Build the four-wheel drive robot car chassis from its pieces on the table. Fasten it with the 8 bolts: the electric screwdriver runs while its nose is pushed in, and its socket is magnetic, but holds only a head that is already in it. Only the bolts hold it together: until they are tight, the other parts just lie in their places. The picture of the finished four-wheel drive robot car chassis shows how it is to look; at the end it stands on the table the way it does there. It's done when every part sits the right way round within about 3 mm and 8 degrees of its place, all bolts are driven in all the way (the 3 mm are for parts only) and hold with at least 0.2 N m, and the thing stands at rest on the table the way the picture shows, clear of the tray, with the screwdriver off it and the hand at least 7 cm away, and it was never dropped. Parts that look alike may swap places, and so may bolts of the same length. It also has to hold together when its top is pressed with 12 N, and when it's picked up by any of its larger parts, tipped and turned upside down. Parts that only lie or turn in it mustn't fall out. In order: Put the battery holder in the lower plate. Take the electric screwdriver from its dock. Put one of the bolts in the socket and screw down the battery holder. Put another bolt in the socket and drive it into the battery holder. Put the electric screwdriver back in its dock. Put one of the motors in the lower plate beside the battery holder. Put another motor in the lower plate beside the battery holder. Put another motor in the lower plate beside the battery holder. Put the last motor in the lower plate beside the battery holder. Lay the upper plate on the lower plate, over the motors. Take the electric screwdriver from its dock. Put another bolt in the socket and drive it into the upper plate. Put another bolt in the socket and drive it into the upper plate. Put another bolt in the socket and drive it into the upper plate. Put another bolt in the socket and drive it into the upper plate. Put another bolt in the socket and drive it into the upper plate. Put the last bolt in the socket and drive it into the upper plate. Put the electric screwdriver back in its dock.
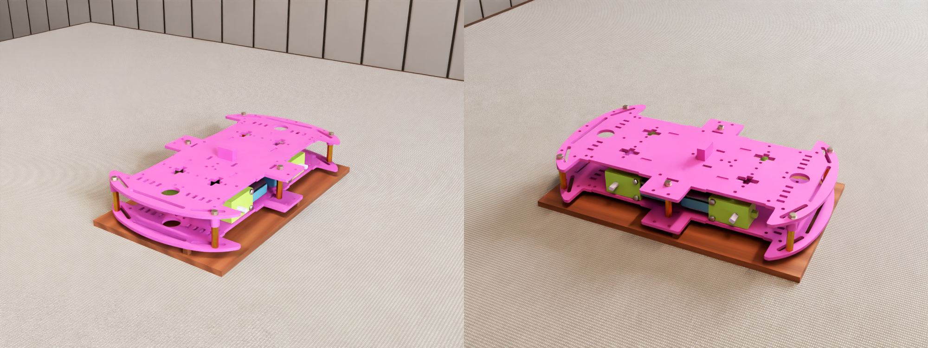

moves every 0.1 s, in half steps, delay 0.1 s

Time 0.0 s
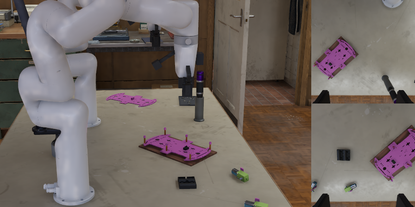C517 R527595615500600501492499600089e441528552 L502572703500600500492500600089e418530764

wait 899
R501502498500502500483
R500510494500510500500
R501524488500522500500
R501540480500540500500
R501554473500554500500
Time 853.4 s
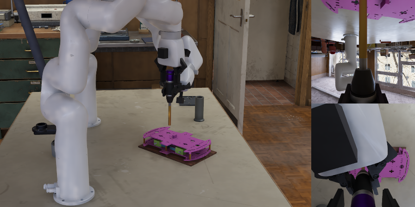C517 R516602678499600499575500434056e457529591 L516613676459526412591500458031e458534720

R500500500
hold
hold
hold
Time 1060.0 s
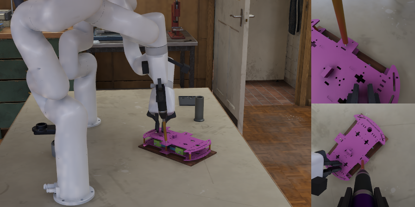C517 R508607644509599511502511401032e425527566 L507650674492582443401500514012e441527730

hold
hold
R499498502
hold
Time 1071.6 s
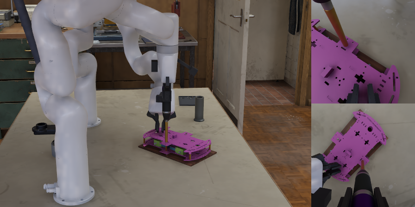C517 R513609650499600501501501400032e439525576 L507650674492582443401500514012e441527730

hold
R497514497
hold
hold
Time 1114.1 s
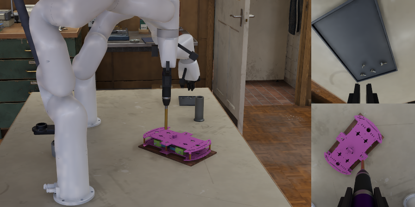C517 R513596649498600500502500400031e437525576 L548653826514594530410499543009e472543751

L502516501
hold
hold
hold
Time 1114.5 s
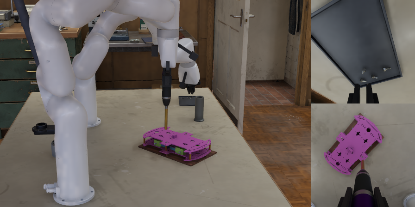C517 R513596650498600500502500400031e437525576 L549655826515594531410500543009e474544751

L500500500
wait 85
L500504500500504500500
L502508499500508500500
L501516498500512500500
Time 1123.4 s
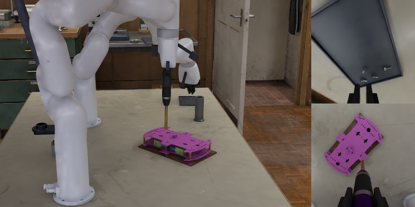C517 R513596649498600500502500400031e437525576 L549656826515594531411500546009e474544752

L501520498500514500500
L498522501500510500500
L502518501501508498500
L502516499
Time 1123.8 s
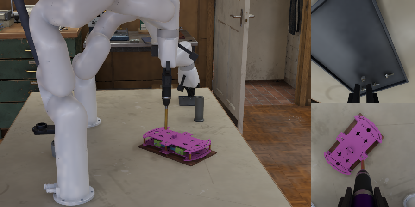C517 R513596649498600500502500400031e437525576 L549660826518594529415500553009e474545755

L496514499
L498506499
hold
L498504499500500500495
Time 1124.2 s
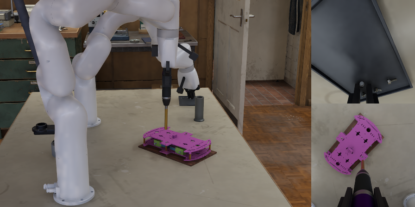C517 R513596649498600500502500400031e437525576 L549661826519594529415500553009e475546755

hold
hold
hold
L501504498498500501494
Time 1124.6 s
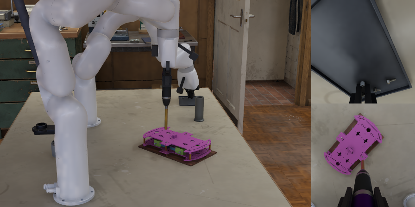C517 R513596650498600500502500400031e437525576 L549661826519594530415500553002e475546755

hold
L501502498500500500500
hold
hold
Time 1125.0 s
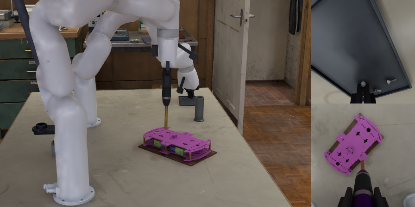C517 R513596649498600500502500400031e437525576 L549661826518594529415500553002e474546755

hold
hold
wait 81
R503498505 L500496500e502500492
R507498514 L500484500
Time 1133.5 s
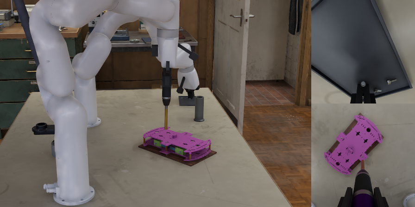C517 R513596650498600500502500400031e437525576 L549661826518594529415500553002e475546755

R513498528500498500500 L501460498500500500500
R521498545 L500436492498498501500
R532494560501496498500 L500424475493500504500
R538494568501494498500 L496416462488500505500
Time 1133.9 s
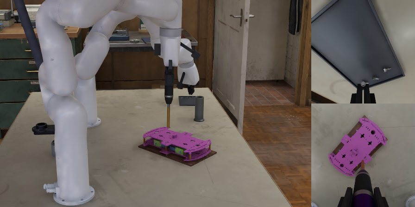C517 R517596657498600500503500400031e446526581 L549651824518594528415500553002e469540751

R541494571500494500500 L494414451486498507500
R543496573500496500500 L496416443483498510500
R545496574501496498500 L497424433480498511500
R543494571501494498500 L498432423477498510500
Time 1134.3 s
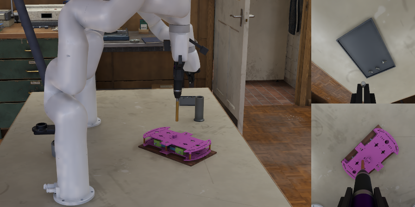C517 R527595675499600499507499400031e462531592 L548631811512598516415503552002e458533747

R538492562 L496452412474498514500
R532492552502496501500 L494466403471498515500
R526494542 L495474395471498515500
R518496525 L496482398471496515500
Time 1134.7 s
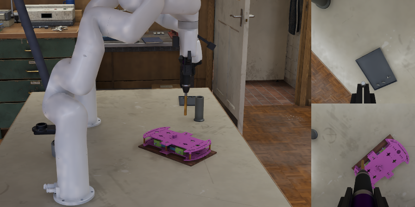C517 R534594686498600500510500401031e473540602 L546623793504600498413504550002e454531745

R509496515 L498486398469496515500
R504496507501500498500 L495492400469498515500
R502498501 L496496398469498515500
L496498398471498515500
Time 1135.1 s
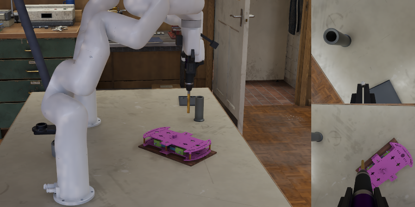C517 R536594689499600500510500401031e474541604 L545621771494597477412506547002e455531744

L496498396471498517500
L494502397471498517500
L493504401469498515500e521510491
L495508401471498515500
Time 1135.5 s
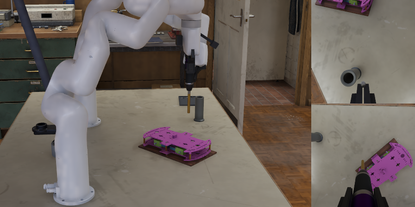C517 R536593689499600500510500401031e474541604 L544620748483589457410505544002e459533743

L494514399471498517500
L494518397471498517500
L495524401473498516500
L494536403474498514500
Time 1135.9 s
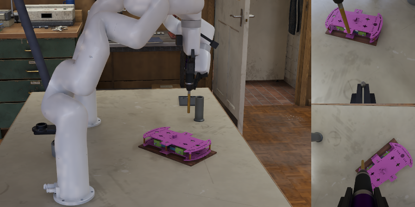C517 R536593689499600500510500401031e474541604 L543624726474575439409503542002e465536741

L494550414476498512500
L494566430478498513500
L491576440480498511500
L492576444485498509500
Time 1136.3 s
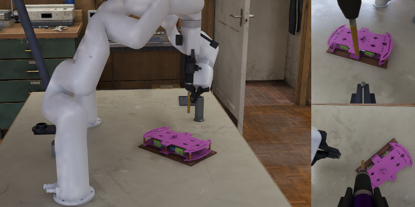C517 R536593689499600500510500401031e474541604 L542636708467560427409501541002e474543741

L490562444491498504500
L486542443495498503500
L484526450498498501500
L488514466e498498483
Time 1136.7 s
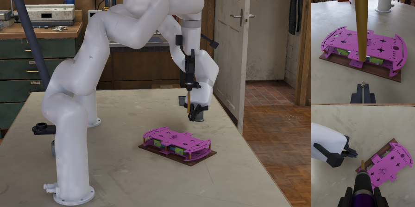C517 R536593689499600500510500401031e474541604 L539648696465554423409499541002e478546739

L494506482
L498502493
hold
hold
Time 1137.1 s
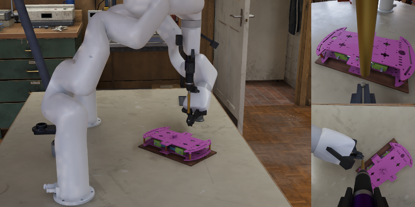C517 R536593689499600500510500401031e474541604 L538649692466554423408500540002e478546737

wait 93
R500506500
R502518499500502500500
R502528499
R502528499500502500500
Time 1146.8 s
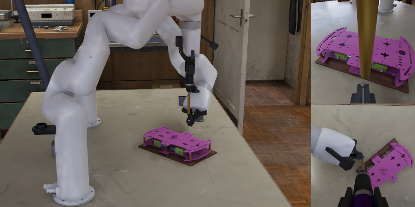C517 R536596689499600500509500400031e474541603 L538649692466554423408500540002e478546737

R500522500500502500500
R502514501 L500498500
R501508498
R501504498
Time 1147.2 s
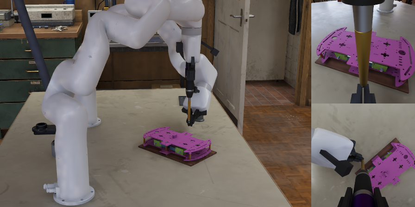C517 R536601689499600499508500400031e474541603 L538649692466554423408500540002e478546737

R500500500500490500500
R502500501500478500500
R502500501500488500500
R501500502500508500500
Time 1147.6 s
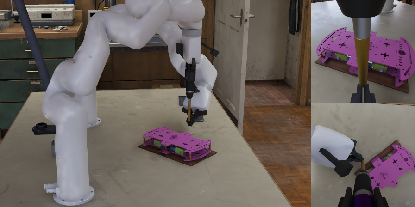C517 R536601688499600500518500402031e475541603 L538649692466554423408500540002e478546737

R498500501500524500500
R496500499501534498500
hold
R501498498500494500500
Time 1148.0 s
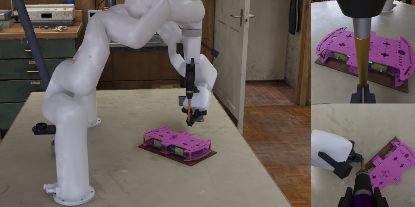C517 R536601688499600500499500400031e474540603 L538649692466554423408500540002e478546737

R502500499499474502500
R502500499500466500500
R500500500500482500500
R499500502498510499500
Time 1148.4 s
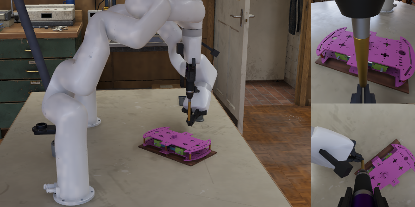C517 R536601688499600500517500401031e474541603 L538649692466554423408500540002e478546737

R499502502498518499500
R500500500500510500500
hold
hold
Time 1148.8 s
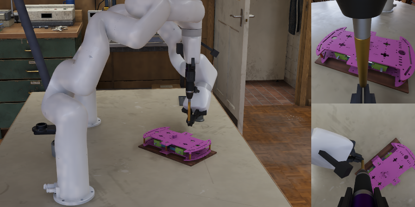C517 R536601688498600500508500400031e474541603 L538649692466554423408500540002e478546737

hold
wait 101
L500500500500500500514
L500500500500500500506
R500500500
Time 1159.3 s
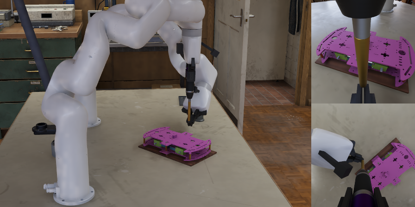C517 R536602689498600500508500400031e474541603 L538649692466554423408500540012e478546737

hold
hold
hold
hold
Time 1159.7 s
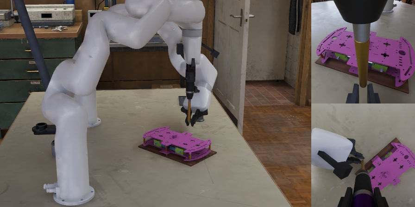C517 R536602688498600500508500400031e474541603 L538649692466554423408500540012e478546737

R500490500
R500476500
R492466498502512499500
R477464494502534499500
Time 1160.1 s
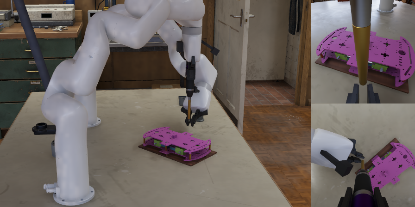C517 R535597688499600501501501400031e473540603 L538649692466554423408500540012e478546737

R465474493505550497500
R458490493505560497500
R458500493506564500500
R459502491506564500500
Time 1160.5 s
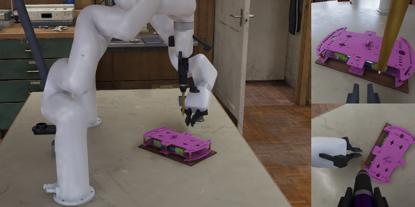C517 R527595687501600504461504408031e465534597 L538649692466554423408500540012e478546737

R459498491509566498500 L502500507
R456500493508566500500 L504500516
R459502491508564502500 L497494510498506501500
R459502491510564503500 L485486488498516501500
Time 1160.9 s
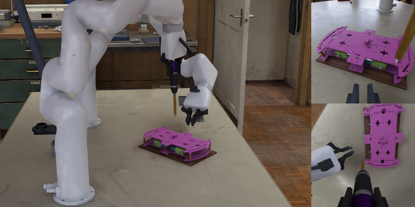C517 R518596685504599509421509439031e456529591 L538649695465553423409500542012e478547738

R459502491509564504500 L469482459495524503500
R458502493509564504500 L460478440495528505500
R466512495509554504500 L456480432495528505500
R476528498507540504500 L457480427493528504500
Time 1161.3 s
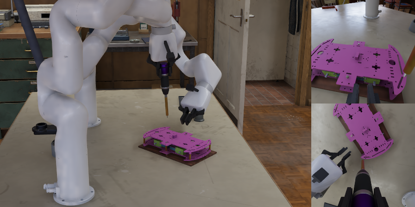C517 R509598683507599515401509485031e448527585 L529644681447549431421500561012e479547734

R488536499503522503500 L466494441495524505500
R495528503500508500500 L472512457495518503500
R501514504 L485522477498508501500
R500508500500500500500 L494522490
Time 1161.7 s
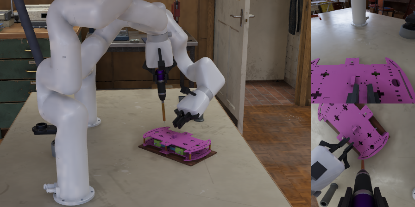C517 R508603684507599515401509492031e448527585 L524646673439546436428500569012e481550731

L499514496
L500506500500500500500
hold
hold
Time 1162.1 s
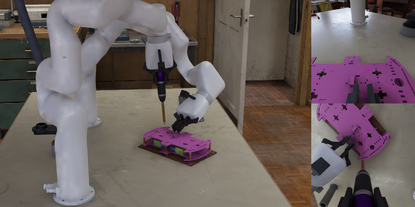C517 R508604684507599515401508492031e448527585 L524648672438546436428500569012e482551730

hold
hold
hold
hold
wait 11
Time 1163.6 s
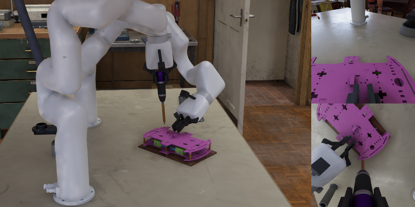C517 R508604684507599515401508492031e448527585 L524648672438546436428500569012e482551730

hold
hold
hold
hold
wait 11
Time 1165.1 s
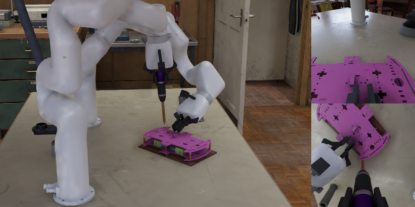C517 R508604684507599515401508492031e448527585 L524648672438546436428500569012e482551730

hold
hold
hold
hold
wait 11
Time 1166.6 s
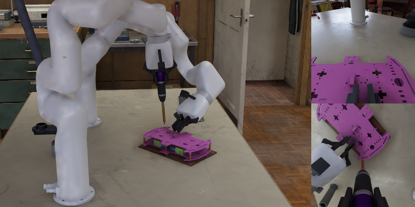C517 R508604684507599515401508492031e448527585 L524648672438546436428500569012e482551730

hold
hold
hold
hold
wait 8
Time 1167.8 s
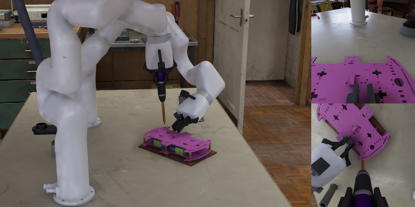C517 R508604684507599515401508492031e448527585 L524648672438546436428500569012e482551730

hold
hold
hold
hold
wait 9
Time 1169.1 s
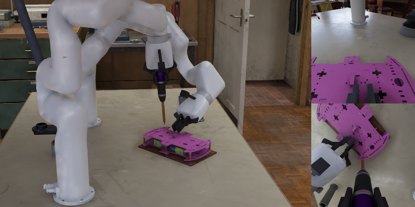C517 R508604684507599515401508492031e448527585 L524648672438546436428500569012e482551730

hold
hold
hold
hold
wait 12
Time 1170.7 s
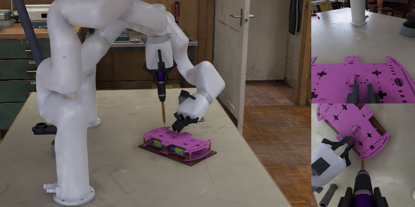C517 R508604684507599515401508492031e448527585 L524648672438546436428500569012e482551730

hold
hold
hold
hold
hold
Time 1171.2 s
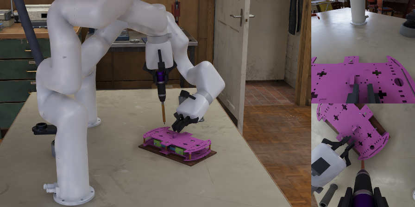C517 R508604684507599515401508492031e448527585 L524648672438546436428500569012e482551730

hold
hold
hold
hold
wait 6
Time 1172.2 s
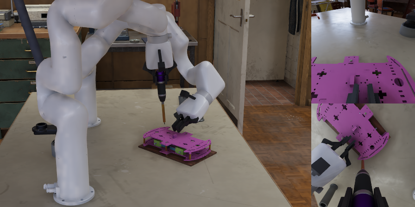C517 R508604684507599515401508492031e448527585 L524648672438546436428500569012e482551730

hold
hold
hold
hold
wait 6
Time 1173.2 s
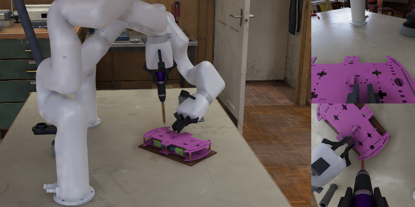C517 R508604684507599515401508492031e448527585 L524648672438546436428500569012e482551730

hold
hold
hold
hold
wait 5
